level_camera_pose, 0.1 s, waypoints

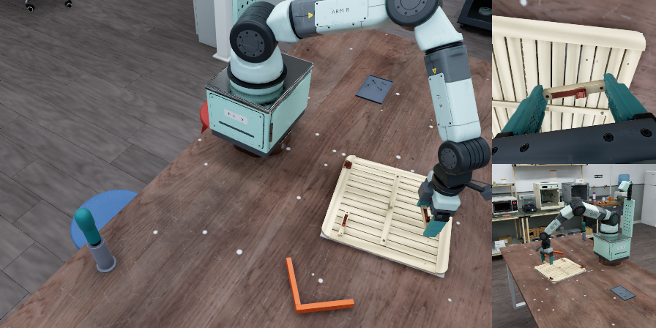R 445 823 587, -1 100 1, -11 1 -99, 78. Camera 903, 0 73 68, 100 0 0
R611706397499600501489501401078

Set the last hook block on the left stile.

R611711384499600501466500406068
